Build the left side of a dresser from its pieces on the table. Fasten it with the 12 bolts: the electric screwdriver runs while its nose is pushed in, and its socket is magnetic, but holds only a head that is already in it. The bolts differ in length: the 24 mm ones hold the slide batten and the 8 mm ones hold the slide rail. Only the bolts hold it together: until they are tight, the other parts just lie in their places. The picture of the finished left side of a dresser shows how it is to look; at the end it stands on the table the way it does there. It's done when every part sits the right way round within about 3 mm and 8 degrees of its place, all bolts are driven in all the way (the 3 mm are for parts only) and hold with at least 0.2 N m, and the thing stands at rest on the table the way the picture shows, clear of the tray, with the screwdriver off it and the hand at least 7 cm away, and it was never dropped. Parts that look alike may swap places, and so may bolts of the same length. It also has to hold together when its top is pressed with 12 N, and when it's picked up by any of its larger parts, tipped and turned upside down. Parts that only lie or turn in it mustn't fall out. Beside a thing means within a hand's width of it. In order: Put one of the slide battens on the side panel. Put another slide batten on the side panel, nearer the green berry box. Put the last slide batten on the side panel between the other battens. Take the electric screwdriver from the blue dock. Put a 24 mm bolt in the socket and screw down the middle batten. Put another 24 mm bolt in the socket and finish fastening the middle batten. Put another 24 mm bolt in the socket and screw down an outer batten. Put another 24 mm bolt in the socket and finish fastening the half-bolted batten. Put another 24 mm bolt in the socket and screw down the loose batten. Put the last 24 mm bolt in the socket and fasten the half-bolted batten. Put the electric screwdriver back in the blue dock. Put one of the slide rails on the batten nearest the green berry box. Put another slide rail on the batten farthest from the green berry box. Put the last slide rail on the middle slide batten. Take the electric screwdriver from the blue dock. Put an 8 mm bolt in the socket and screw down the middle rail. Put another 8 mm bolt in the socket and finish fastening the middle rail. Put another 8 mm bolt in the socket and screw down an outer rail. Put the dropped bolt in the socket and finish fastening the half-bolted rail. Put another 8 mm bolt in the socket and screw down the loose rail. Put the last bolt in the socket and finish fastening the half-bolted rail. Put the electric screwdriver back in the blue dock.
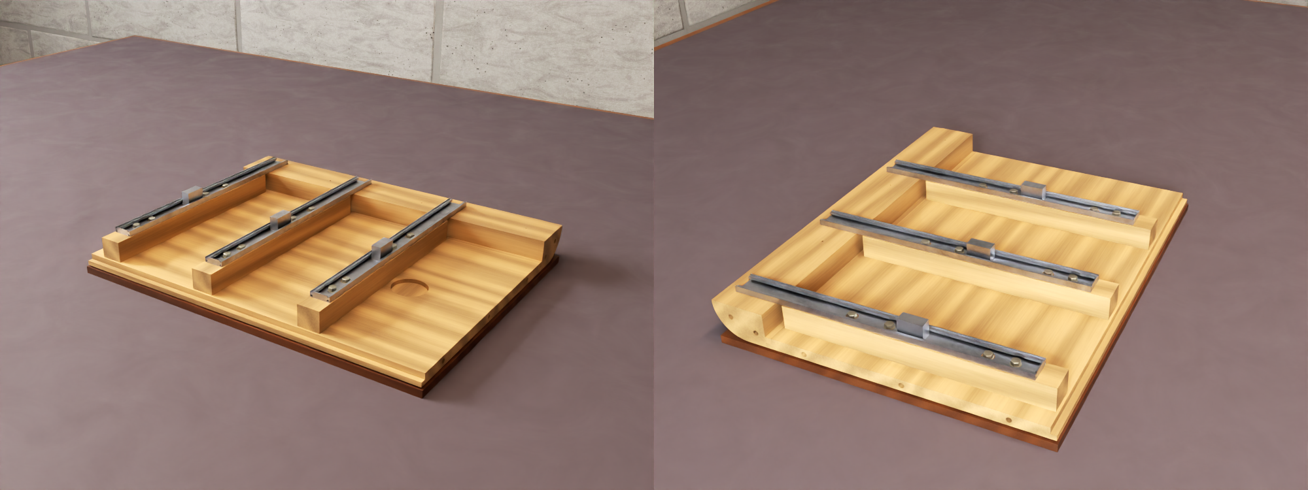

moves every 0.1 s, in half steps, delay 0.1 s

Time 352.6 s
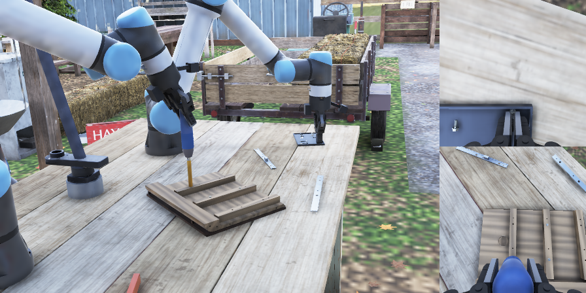C517 R471581559536590524556499417032 L581631667499600500495500400002

R500496500 L500492500
R500484502 L494478498498504498500
R506470506502500500500 L487466493494512496500
R519454515510500497500 L479456483489524493500
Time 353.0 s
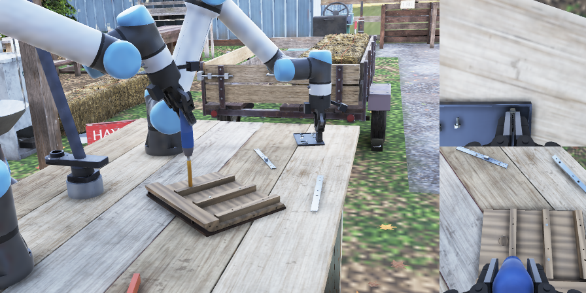C517 R471580559535591523556499417032 L580629667500600500494500400002

R534450526518500495500 L468454474485536489500
R551446539523500490500 L457458465479548485500
R565448548529500488500 L449466459475556486500
R576458551535500488500 L445474458473560484500
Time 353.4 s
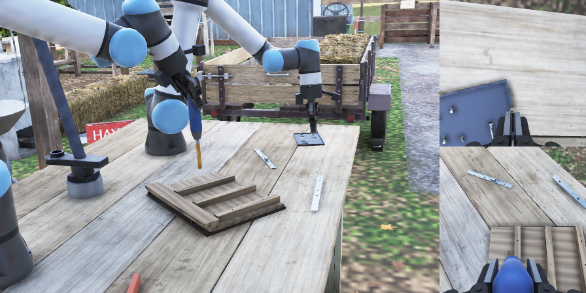C517 R479569565539586533556507417032 L574620661507599488468491406002

R580472553537500487500 L445478458473560484500
R584488556539500485500 L445482458473560484500
R584502554539500485500 L445484456473562484500
R578520553539500485500 L445488458473560486500
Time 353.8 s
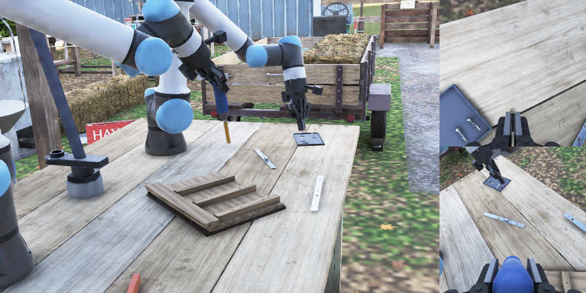C517 R496563576546571554557523421032 L562615652509594466429482432002

R574536553537500487500 L443488460473562486500
R566544550533498488500 L441492462473562484500
R557544546527498488500 L441494462473560484500
R545544539522500492500 L441498462473562486500
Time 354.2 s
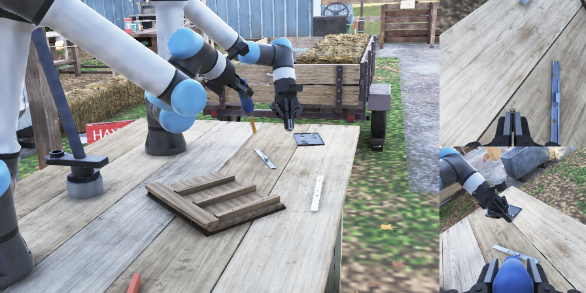C517 R514570589552548570560537430032 L547612643498583445403485480002

R530536532514500495500 L445502462473560486500
R516522521 L453508465475552488500
R507514514 L460512471481544489500
R503506508502500500500 L473510480488530495500
